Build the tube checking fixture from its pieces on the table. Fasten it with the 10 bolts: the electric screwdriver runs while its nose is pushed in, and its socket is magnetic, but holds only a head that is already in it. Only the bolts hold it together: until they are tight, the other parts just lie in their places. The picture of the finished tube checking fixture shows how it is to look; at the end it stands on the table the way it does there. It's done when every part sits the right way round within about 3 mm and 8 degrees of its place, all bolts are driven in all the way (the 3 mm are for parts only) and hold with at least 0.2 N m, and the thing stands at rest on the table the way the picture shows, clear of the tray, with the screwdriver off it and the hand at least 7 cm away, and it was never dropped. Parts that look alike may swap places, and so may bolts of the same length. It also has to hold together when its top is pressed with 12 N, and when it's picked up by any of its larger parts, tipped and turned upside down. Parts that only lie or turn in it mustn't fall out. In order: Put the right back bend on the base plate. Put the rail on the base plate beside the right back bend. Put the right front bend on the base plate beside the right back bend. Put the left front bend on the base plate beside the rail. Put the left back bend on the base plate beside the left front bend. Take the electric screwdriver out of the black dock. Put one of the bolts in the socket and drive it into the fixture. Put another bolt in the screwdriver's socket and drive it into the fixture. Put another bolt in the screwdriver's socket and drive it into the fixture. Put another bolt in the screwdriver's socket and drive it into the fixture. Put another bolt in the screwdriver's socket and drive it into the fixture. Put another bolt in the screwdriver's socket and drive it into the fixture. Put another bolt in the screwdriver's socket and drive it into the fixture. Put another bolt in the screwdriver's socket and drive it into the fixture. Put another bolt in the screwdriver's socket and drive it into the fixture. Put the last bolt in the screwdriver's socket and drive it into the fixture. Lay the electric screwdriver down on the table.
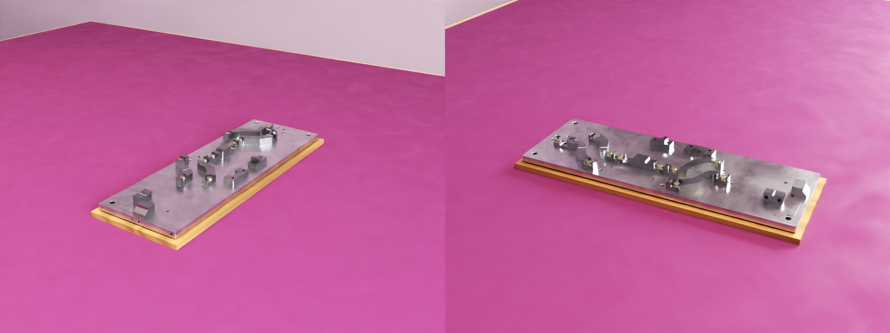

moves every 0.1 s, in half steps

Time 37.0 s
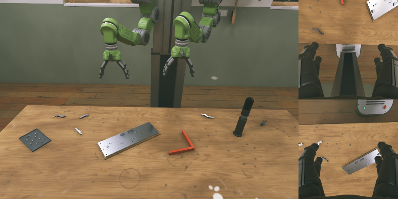C533 R452615489500600501600500500126t518426647i518574647m482574647r482426647e485578553 L538605478500600502400500502126t518574647i518426647m482426647r482574647e576569540

R501498503 L501498503
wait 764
L501492503
L501484503
L501476503
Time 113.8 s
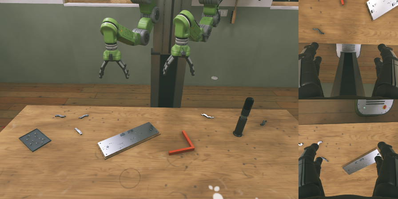C533 R452615489500600501600500500126t518426647i518574647m482574647r482426647e485578553 L538603478500600502400500502126t518574647i518426647m482426647r482574647e576568540

L501472503
L501478503
L500486500
hold
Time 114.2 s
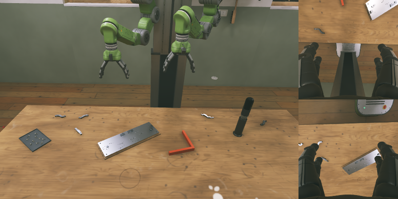C533 R452615489500600500600500500126t518426647i518574647m482574647r482426647e485578553 L538599478500600502400500502126t518574647i518426647m482426647r482574647e576564540

hold
hold
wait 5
L504500502
L510502498498498499500
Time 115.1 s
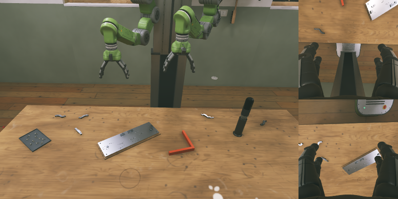C533 R452615489500600501600500500126t518426647i518574647m482574647r482426647e485578553 L538599478500600502400500502126t518574647i518426647m482426647r482574647e576564540

L517506492495496496500
L526510487495492491500
L533512480494490489500
L542514475493488486500e503500499
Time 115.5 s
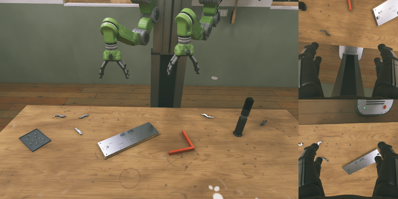C533 R452615489500600500600500500126t518426647i518574647m482574647r482426647e485578553 L544602474507600499400507496126t518574647i518426647m482426647r482574647e576565540

L551518470490486482500
L561522466489484482500e504504500
L569522464488482479500
L577522461484480477500e507506499
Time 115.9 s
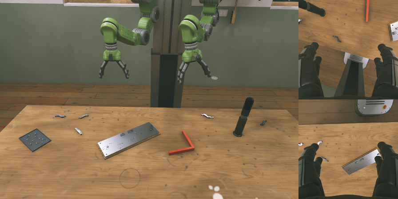C533 R452615489500600500600500500126t518426647i518574647m482574647r482426647e485578553 L559606466522597493404521482126t518574647i518426647m482426647r482574647e577566539

L583522459481480474500
L591520456479478473500e507508499
L615510451475476464500
L651490448466474449500
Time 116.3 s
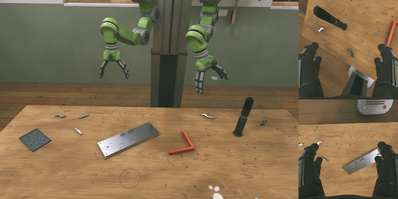C533 R452615489500600500600500500126t518426647i518574647m482574647r482426647e485578553 L582609455547587485416538462126t518574647i518426647m482426647r482574647e579568538

L676466451461472436500
L682442462461474427500e514518502
L677420473461480421500
L660404483466486416500
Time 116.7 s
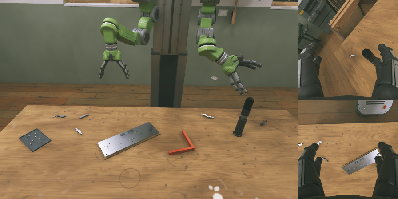C533 R452615489500600500600500500126t518426647i518574647m482574647r482426647e485578553 L622594448587545478452561436126t518574647i518426647m482426647r482574647e582573539

L637394490471492414500
L609390493476500412500
L578392492484510409500
L549404485497518411500
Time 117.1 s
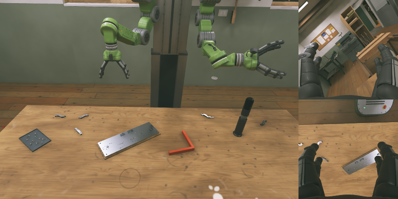C533 R452615489500600500600500500126t518426647i518574647m482574647r482426647e485578553 L643570446595482473493569428126t518574647i518426647m482426647r482574647e585578540

L522428475509522414500
L502460461521528420500
L487502450538532427500e511532518
L484546444550532439500
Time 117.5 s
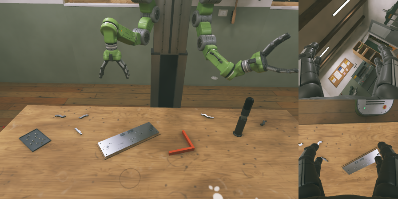C533 R452615489500600500600500500126t518426647i518574647m482574647r482426647e485578553 L642564435565445448520579443126t518574647i518426647m482426647r482574647e588584543

L494580447551536466500
L510600454549538498500
L526618468550534521500
L537636486553524533500
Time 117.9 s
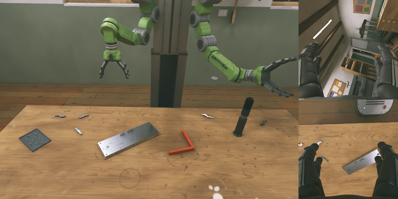C533 R452615489500600501600500500126t518426647i518574647m482574647r482426647e485578553 L645588426549471418507595471126t518574647i518426647m482426647r482574647e589586546

L546648510554512540500e500506520
L532616517551506538500
L491542500540508529500e493502516
L455482484528514520500e492500514
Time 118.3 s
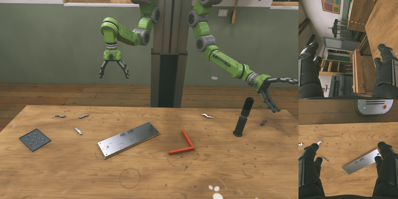C533 R453615489500600500600500500126t518426647i518574647m482574647r482426647e485578553 L647607426545510411482598502126t518574647i518426647m482426647r482574647e589587550

L435464484526518516500e492500512
L425460492526522514500e492498512
L421458499524524515500e496500509
L448450498518514532500e503494493
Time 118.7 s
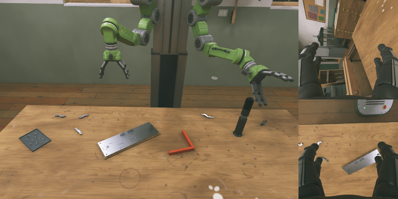C533 R452615489500600501600500500126t518426647i518574647m482574647r482426647e485578553 L632599424529531409471593523126t518574647i518426647m482426647r482574647e587587553

L482438496511500553500e513488471
L500432500509490563500e517482462
L504432506510486560500e519480463
L507446510514488555500
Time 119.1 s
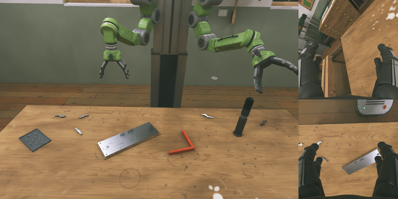C533 R453615489500600501600500500126t518426647i518574647m482574647r482426647e485578553 L631586424519547414432570524126t518574647i518426647m482426647r482574647e590583546

L513480506524492548500e531472446
L520502505532496541500
L541528512540496527500
L562548524546492514500
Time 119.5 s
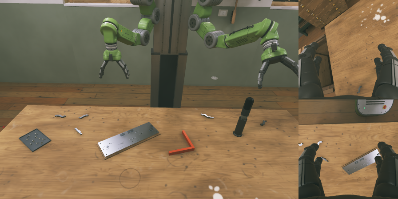C533 R452615489500600500600500500126t518426647i518574647m482574647r482426647e485578553 L638589426507570429416542533126t518574647i518426647m482426647r482574647e597576535

L569554536548492506500
L567544546547492504500
L564534553543490502500
L558524557540490503500
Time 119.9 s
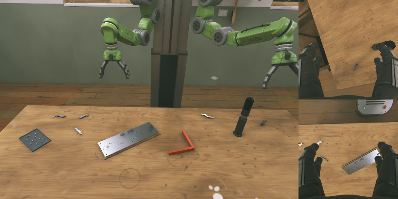C533 R453615489500600500600500500126t518426647i518574647m482574647r482426647e485578553 L652599437507590456412526539126t518574647i518426647m482426647r482574647e605569527

L552516559538492504500e529456476
R499500502 L547510561536492503500
L541504560534492502500
L537500559532494502500
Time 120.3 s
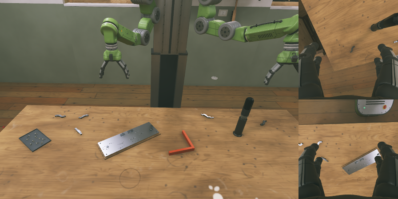C533 R453615489500600500600500500126t518426647i518574647m482574647r482426647e485578553 L662602450506598481409513539126t518574647i518426647m482426647r482574647e612561523

L534494555528496502500
L530492551526496501500
L524490548524496500500
L519490544522496501500
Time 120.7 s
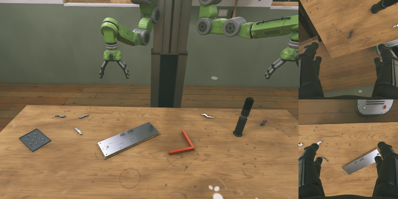C533 R453615489500600500600500500126t518426647i518574647m482574647r482426647e485578553 L668601462505600500408504538126t518574647i518426647m482426647r482574647e616555521

L516490538517496501500
L515490531513496501500e511476496
L512490527511498501500
L508492521509500500500
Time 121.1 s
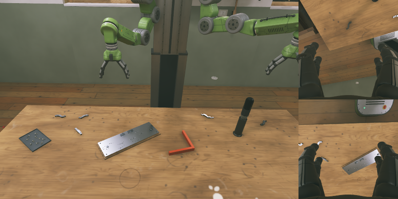C533 R453615489500600501600500500126t518426647i518574647m482574647r482426647e485578553 L671599468503600509407500536126t518574647i518426647m482426647r482574647e618550521

L504496515506500501500
hold
hold
hold
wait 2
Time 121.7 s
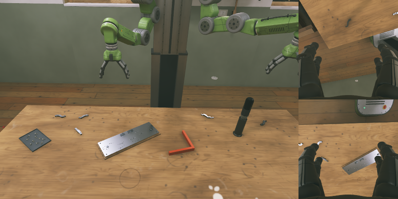C533 R453615489500600500600500500126t518426647i518574647m482574647r482426647e485578553 L672599469503599511407499536126t518574647i518426647m482426647r482574647e619549521

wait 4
R498502504501498503500
R497506503502496505500
R494510504503492508500
R491514505506488511500
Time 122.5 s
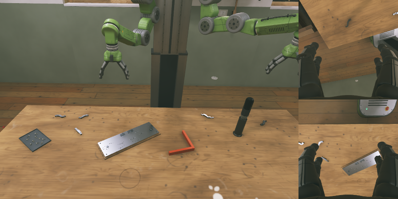C533 R452616489496600502600504503126t518426647i518574647m482574647r482426647e485579553 L672599469503599511407499536126t518574647i518426647m482426647r482574647e619549520

R489520506510484516500
R486522507511480520500
R485524504513476526500
R484524501513472530500
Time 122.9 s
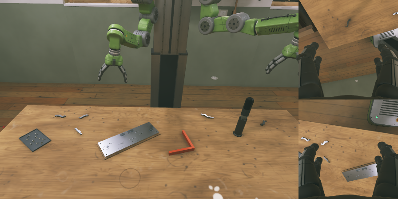C533 R449622490480598508597518519126t518426647i518574647m482574647r482426647e486581554 L672599469503599511407499536126t518574647i518426647m482426647r482574647e619549520

R481522498514468533500
R479516493514464537500
R479512484516458542500e504528511
R482506476517452545500
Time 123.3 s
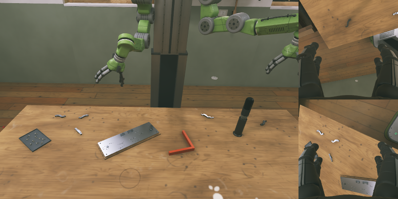C533 R443626489452587509580539546126t518426647i518574647m482574647r482426647e487586556 L672599469503599511407499536126t518574647i518426647m482426647r482574647e619550520

R487498466515448549500
R497488453512444551500e500526520
R509480442513440554500 Le498494499
R517470433512438556500e496524523
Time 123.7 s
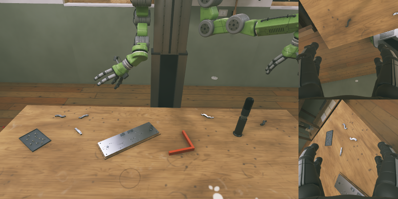C533 R441623479422562491535555576126t518426647i518574647m482574647r482426647e487591560 L671599469503599511407499536126t518574647i518426647m482426647r482574647e619550520

R529464427509436557500
R539462425507436556500
R548456423506436553500
R555458424505438551500
